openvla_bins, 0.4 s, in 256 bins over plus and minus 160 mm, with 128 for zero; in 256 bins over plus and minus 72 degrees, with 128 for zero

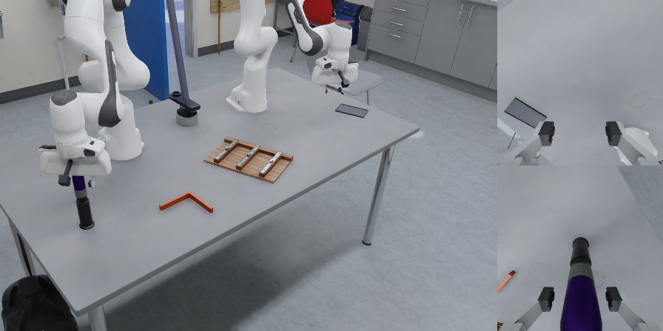R -519 52 1397, -4 86 50, -100 -4 -1, 60. L 366 -329 1982, -4 84 53, -95 12 -27, 60. Camera 986, 4 -84 -54

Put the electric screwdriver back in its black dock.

128 114 120 128 128 128 192 128 128 128 128 128 128 189
